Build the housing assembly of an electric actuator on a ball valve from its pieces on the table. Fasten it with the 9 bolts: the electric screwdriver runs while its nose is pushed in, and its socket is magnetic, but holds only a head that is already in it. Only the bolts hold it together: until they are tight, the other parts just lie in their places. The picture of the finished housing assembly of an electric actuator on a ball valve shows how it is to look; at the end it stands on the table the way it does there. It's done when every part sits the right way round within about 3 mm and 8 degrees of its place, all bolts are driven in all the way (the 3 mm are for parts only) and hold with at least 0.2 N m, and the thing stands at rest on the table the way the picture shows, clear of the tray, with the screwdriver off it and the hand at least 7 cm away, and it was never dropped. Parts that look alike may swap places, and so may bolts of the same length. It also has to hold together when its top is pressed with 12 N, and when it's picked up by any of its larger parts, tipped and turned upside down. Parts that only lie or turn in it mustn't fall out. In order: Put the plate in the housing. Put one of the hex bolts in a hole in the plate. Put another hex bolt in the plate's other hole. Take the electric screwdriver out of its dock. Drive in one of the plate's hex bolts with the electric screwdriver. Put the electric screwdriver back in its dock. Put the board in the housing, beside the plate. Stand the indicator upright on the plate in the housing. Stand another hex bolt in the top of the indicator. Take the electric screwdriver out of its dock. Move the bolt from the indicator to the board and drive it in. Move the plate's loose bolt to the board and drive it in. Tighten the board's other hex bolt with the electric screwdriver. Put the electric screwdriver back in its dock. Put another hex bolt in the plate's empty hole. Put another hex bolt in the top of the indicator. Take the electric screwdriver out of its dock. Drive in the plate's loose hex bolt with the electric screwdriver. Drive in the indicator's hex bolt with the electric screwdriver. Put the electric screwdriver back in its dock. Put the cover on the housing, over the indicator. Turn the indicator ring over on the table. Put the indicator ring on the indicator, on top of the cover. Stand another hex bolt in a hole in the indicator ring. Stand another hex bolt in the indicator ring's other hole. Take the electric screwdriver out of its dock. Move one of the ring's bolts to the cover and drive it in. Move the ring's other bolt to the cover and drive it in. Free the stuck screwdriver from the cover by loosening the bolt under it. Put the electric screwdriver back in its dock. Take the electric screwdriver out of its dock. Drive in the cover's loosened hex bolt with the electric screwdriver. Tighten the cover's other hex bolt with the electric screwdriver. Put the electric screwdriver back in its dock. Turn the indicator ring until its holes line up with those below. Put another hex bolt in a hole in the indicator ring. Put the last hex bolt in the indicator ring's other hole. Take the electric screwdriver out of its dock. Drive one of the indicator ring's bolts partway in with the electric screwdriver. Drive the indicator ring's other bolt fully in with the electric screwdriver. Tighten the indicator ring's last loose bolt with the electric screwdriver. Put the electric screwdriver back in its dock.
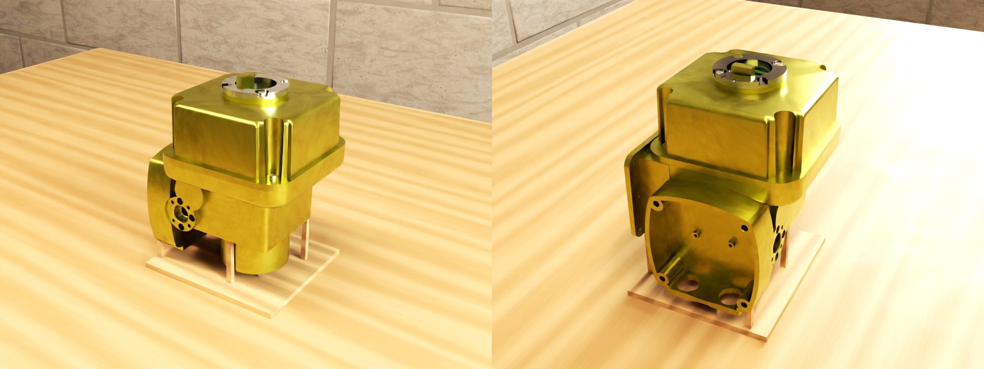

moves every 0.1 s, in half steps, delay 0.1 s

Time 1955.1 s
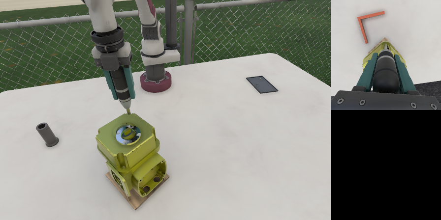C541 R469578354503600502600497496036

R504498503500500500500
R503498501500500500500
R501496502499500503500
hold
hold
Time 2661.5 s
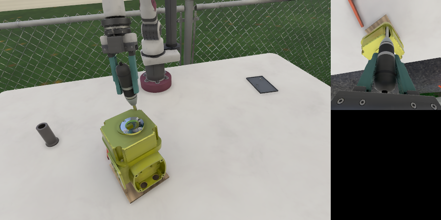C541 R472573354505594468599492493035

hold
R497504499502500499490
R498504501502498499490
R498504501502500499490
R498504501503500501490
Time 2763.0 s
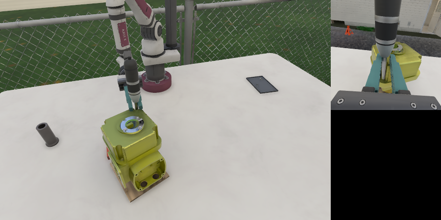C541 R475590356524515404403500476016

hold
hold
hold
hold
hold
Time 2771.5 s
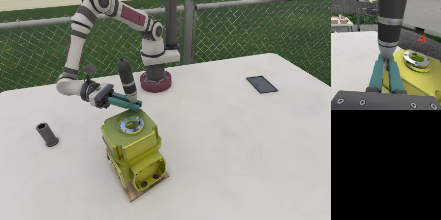C541 R478589359595515473473500404010

R498500501501490502500
hold
R497500499
hold
hold
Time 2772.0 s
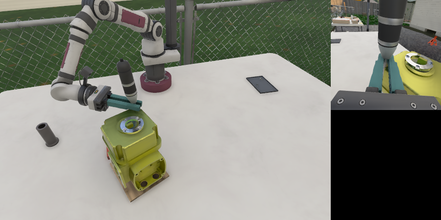C541 R478589359597515480480500402009

hold
hold
hold
hold
hold
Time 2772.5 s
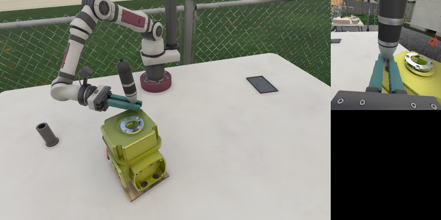C541 R478590359597515480480500402009

R497500499500500500515
R497500499500500500507
hold
R497500499501500502500
R500500500501502502500
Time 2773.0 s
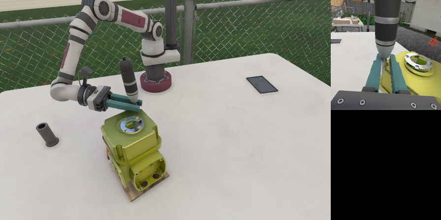C541 R478589359597515480480500402016

R499500498500514500500
R498500496500528500500
R497500495500536500500
R494500494500538500500
R495500496500538500500
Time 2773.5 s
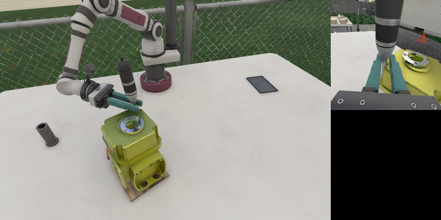C541 R478589358591515460460500408017

R497500495500538500500
R495500496500538500500
R495500496501536502500
R495500496501536502500
R496500497500538500500
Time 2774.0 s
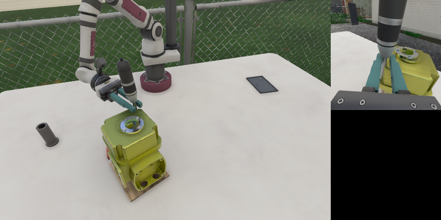C541 R476589356572515432431500427017

R495500498500538500500
R495500498500536500500
R494500497500536500500
R494500497500538500500
R495500498500538500500
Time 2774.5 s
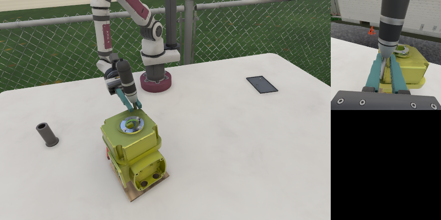C541 R475590356544515412411500455017

R495500498500536500500
R496500500500524500500
hold
hold
R499500498500500500483
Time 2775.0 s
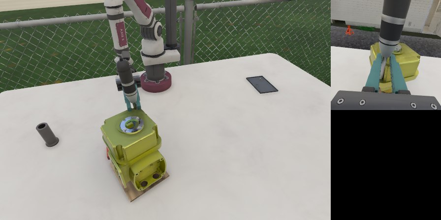C541 R474590356524515404403500475017

hold
hold
R495500498500500500500
hold
hold
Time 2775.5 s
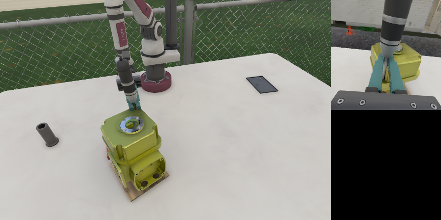C541 R474590356525515404403502475010

R496500500499500503500
R497500499499488503500
R497500499500476504500
R497500499498468505500
R497500499498468505500
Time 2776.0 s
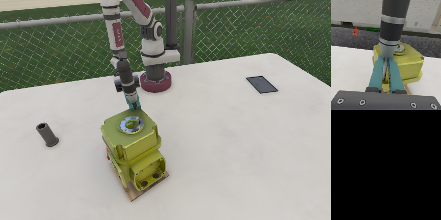C541 R475590356537515408407503463010

R497500499498468505500
R497500499496468505500
R498500501496470505500
R498500501497468504500
R497498499497468504500
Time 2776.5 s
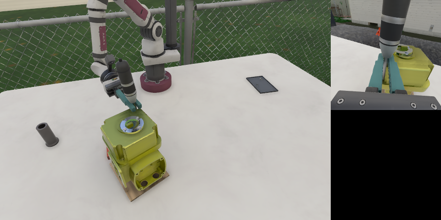C541 R476590357564514424423502436010

R497498499496468505500
R497500499496470505500
R498500501497468504500
R498500501497468504500
R497500499496468505500
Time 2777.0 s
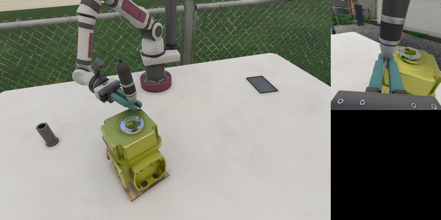C541 R477590358584515448447503415010

R497500499495468503500
R497500499496468502500
R500500500496468502500
R499500498495470503500
R499502498495482503500
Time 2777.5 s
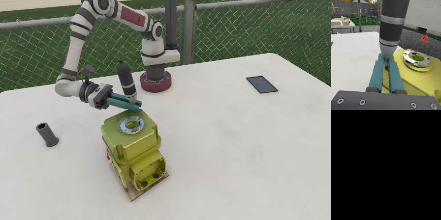C541 R478590358596514475475502403010

hold
hold
R496502497
hold
hold
